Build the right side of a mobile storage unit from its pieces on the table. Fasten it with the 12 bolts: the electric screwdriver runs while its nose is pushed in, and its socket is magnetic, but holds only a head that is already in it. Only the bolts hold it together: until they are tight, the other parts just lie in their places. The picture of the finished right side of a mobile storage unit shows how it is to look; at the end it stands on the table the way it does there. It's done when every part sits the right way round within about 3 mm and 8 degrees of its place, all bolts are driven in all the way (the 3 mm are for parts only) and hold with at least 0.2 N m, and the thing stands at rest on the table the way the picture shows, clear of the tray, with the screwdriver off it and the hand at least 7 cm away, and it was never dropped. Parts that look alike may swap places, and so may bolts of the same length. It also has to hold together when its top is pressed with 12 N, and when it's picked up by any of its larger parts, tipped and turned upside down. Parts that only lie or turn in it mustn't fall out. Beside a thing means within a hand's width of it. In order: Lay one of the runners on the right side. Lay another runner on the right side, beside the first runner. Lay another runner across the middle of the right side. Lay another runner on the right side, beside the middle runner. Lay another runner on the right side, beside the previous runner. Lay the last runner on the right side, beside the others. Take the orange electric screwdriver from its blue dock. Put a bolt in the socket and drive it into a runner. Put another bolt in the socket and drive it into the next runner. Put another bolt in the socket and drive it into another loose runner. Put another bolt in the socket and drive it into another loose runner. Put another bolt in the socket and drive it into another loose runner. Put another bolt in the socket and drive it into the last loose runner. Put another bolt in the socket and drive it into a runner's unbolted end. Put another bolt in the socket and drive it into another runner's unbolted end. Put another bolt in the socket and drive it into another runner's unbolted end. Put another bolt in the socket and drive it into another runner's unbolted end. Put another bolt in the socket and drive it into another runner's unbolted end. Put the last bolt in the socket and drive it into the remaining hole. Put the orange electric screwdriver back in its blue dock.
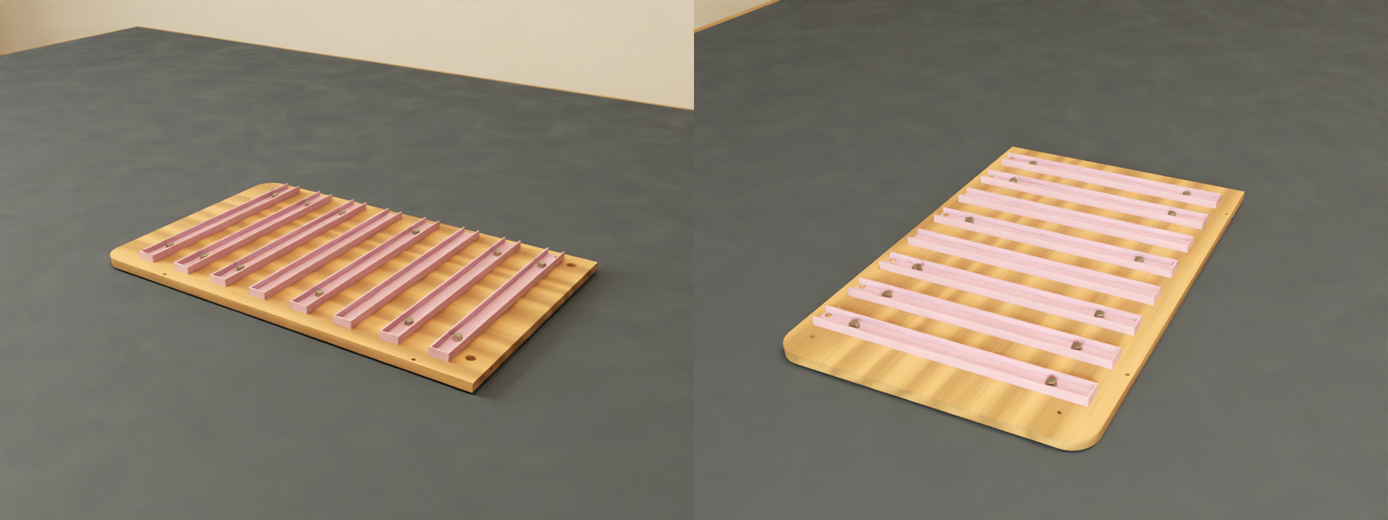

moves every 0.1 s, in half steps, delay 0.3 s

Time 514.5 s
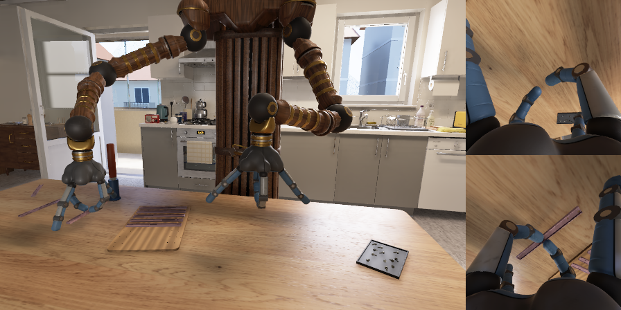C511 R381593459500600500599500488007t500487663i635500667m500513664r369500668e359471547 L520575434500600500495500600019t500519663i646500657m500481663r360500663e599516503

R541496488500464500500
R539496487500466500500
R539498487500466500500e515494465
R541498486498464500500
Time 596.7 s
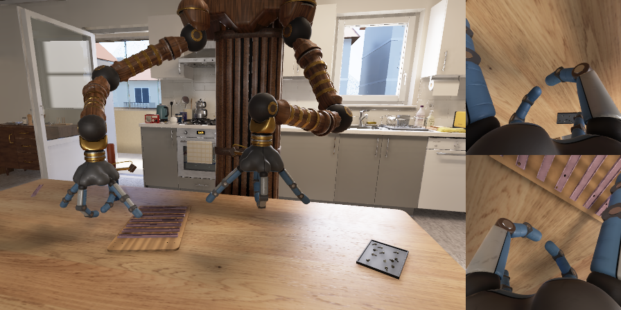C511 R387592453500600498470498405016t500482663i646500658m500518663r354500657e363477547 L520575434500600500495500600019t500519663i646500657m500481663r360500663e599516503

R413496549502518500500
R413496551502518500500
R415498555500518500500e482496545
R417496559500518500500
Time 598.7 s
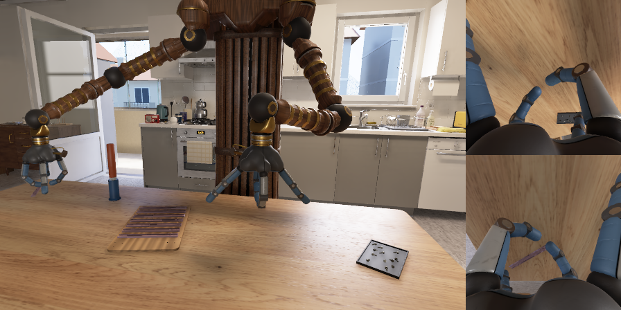C511 R296591525501600499414500449019t500481663i646500658m500520663r354500657e351472599 L520575434500600500495500600019t500519663i646500657m500481663r360500663e599515503

R475496528500506500500
R489496515502504500500
R497498506
R502498502500500502500
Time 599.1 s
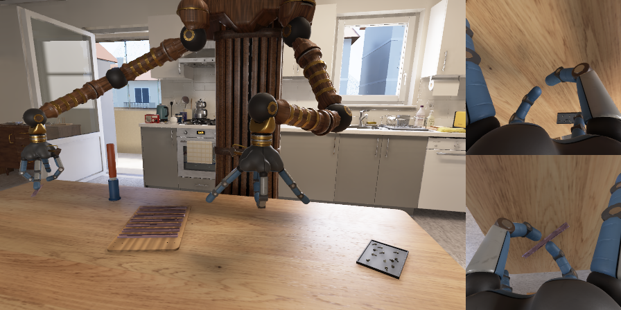C511 R288590533500600499410500456019t500481663i646500658m500520663r354500657e351472602 L520575434500600500495500600019t500519663i646500657m500481663r360500663e599515503

hold
R502496502
hold
hold
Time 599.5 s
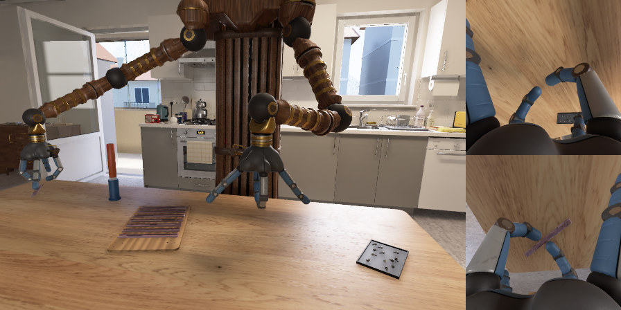C511 R287590534500600500410500456019t500481663i646500658m500520663r354500657e351472602 L520575434500600500495500600019t500519663i646500657m500481663r360500663e599515503

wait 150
R502498502
R496502504
R488510505e498504472
R473522508
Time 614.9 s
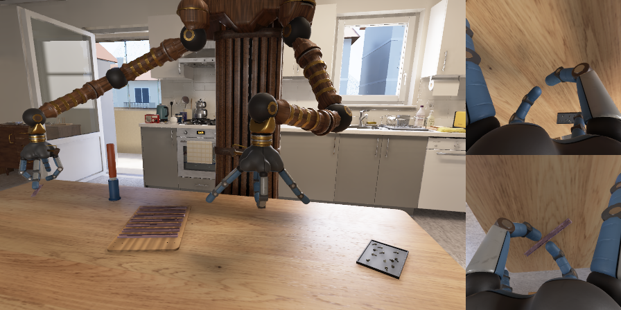C511 R287590534500600500410500456019t500481663i646500658m500520663r354500657e351472602 L520575434500600500495500600019t500519663i646500657m500481663r360500663e599515503

R465530511
R467534509
R473530508
R490522505
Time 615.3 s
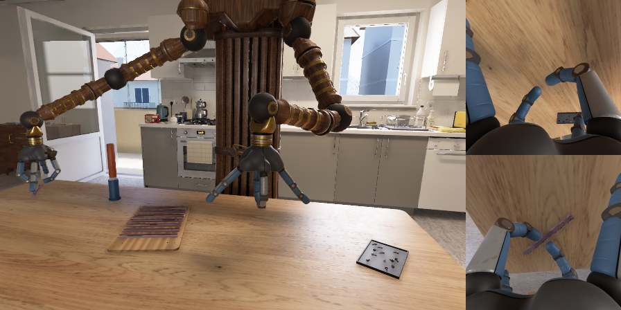C511 R281596535501600500410500456019t500481663i646500658m500520663r354500657e352475594 L520575434500600500495500600019t500519663i646500657m500481663r360500663e599515503

R498512504
hold
hold
hold
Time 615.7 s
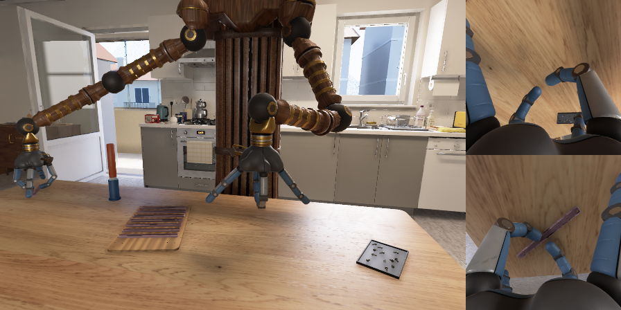C511 R277601536500600500410500456019t500481663i646500658m500520663r354500657e354479586 L520575434500600500495500600019t500519663i646500657m500481663r360500663e599515503

Rt500504500m500496500
Rt500505500m500495500
Rt500505500m500495500
Rt500505500m500495500
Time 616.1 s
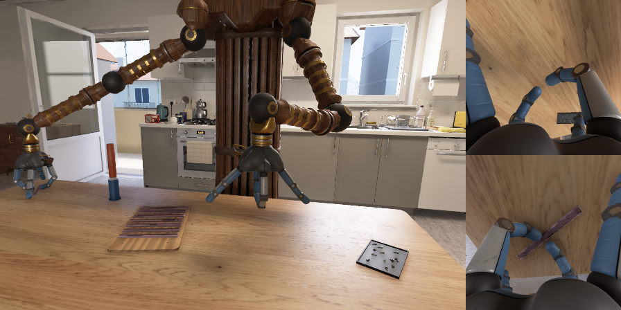C511 R277601536500600500410500456016t500483663i646500658m500518663r354500657e354479586 L520575434500600500495500600019t500519663i646500657m500481663r360500663e599515503

Rt500505500m500495500
Rt500505500m500495500
Rt500501499m500497498r501500501
Ri498500502m500497496r502500502
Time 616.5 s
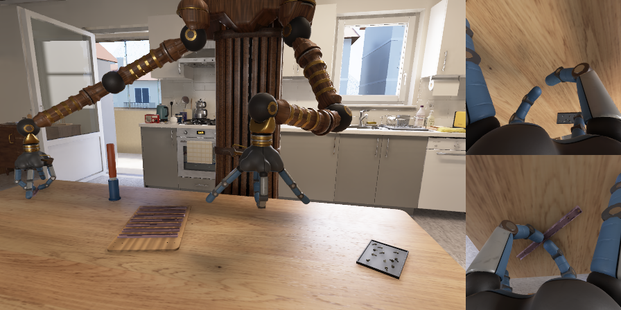C511 R277601536500600500410500456006t500488664i646500658m500514665r354500657e354479586 L520575434500600500495500600019t500519663i646500657m500481663r360500663e599515503

Rt500501497i497500503r503500503
Ri496500503r504500504
Rm500498498r505500504
Ri498500502r506500505
Ri496500503
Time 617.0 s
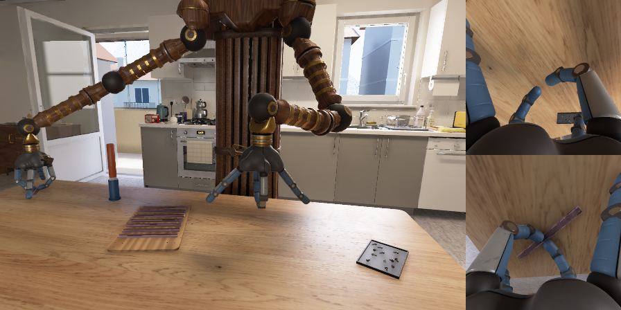C511 R277602536500600500410500456007t500487663i644500660m500514663r356500659e354479586 L520575434500600500495500600019t500519663i646500657m500481663r360500663e599515503

hold
Ri498500502r502500501
Ri498500501
hold
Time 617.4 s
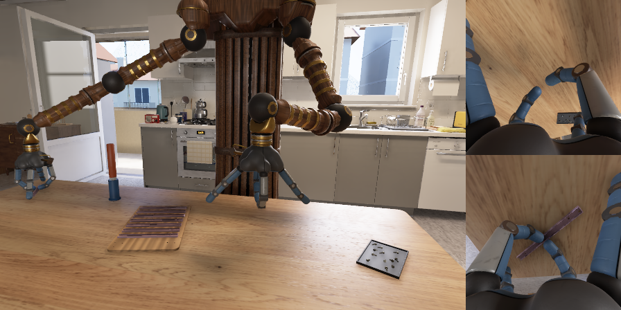C511 R277601536500600500410500456007t500487663i638500664m500514663r362500664e354479586 L520575434500600500495500600019t500519663i646500657m500481663r360500663e599515503

Ri501500499
hold
hold
hold
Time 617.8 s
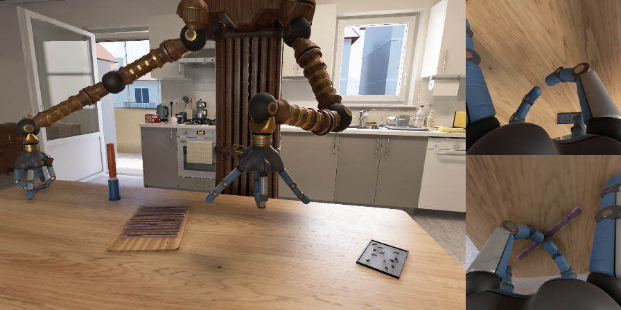C511 R277601536500600500410500456007t500487663i633500668m500514663r364500665e354479586 L520575434500600500495500600019t500519663i646500657m500481663r360500663e599515503

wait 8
Rm500498499
hold
hold
hold
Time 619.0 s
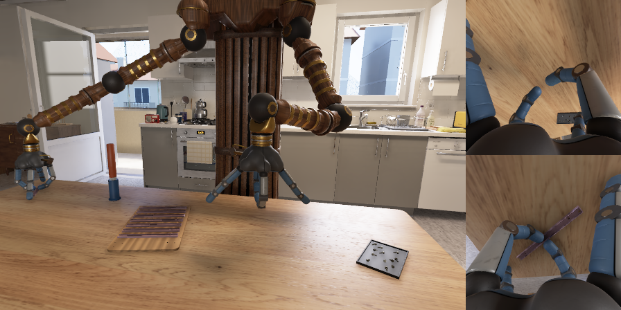C511 R277601536500600500410500456007t500487663i637500665m500514663r364500665e354479586 L520575434500600500495500600019t500519663i646500657m500481663r360500663e599515503

Rm500497498
hold
hold
hold
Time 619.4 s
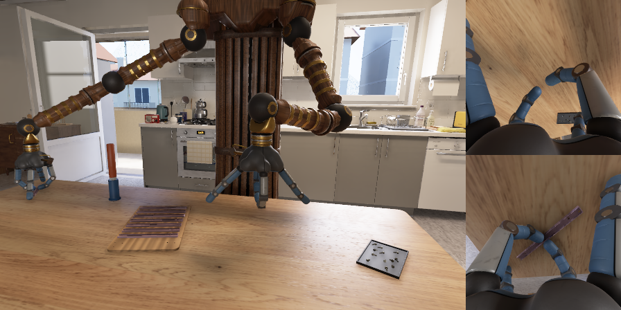C511 R277601536500600500410500456007t500488663i637500665m500514663r364500665e354479586 L520575434500600500495500600019t500519663i646500657m500481663r360500663e599515503

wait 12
Rt500501499
hold
hold
hold
hold
hold
hold
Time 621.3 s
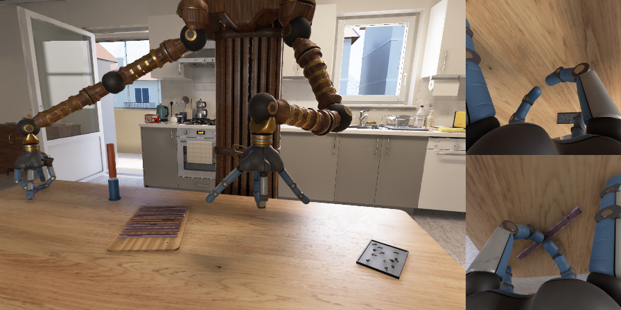C511 R277601536500600500410500456007t500487663i637500665m500514663r364500665e354479586 L520575434500600500495500600019t500519663i646500657m500481663r360500663e599515503

Rt500502499m500496498r501500501
R504494500i502500498r502500502
R504488500i501500499r503500503
R504480502r503500503
R508468499r503500502
R517458491500498500500r501500500
R540466475500492500500r498500499e487478529
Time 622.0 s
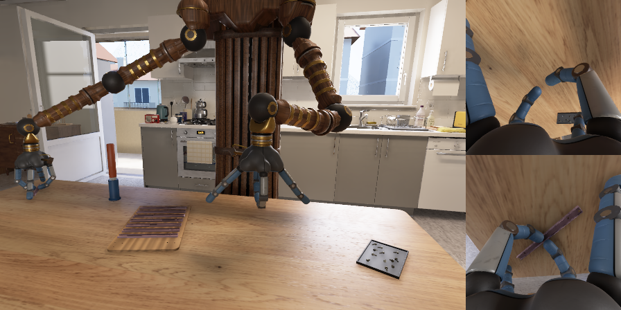C511 R277600536500600500410500456007t500487663i635500667m500514663r365500667e353478588 L520575434500600500495500600019t500519663i646500657m500481663r360500663e599515503

R566484458500486500500r501500500
R579496447500484498500
R583498445500484498500r501500500e500500498
R585500445500484498500r501500500
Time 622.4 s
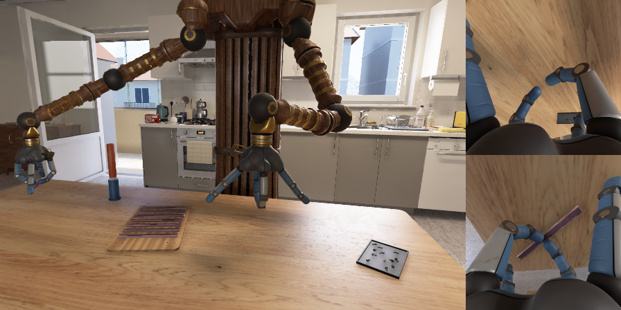C511 R286594530499600500413499451007t500487663i635500667m500513663r366500667e351473596 L520575434500600500495500600019t500519663i646500657m500481663r360500663e599516503

R583498445500484498500
R583498445500482498500r500500501e500502482
R583496441500482498500
R583496441500484498500
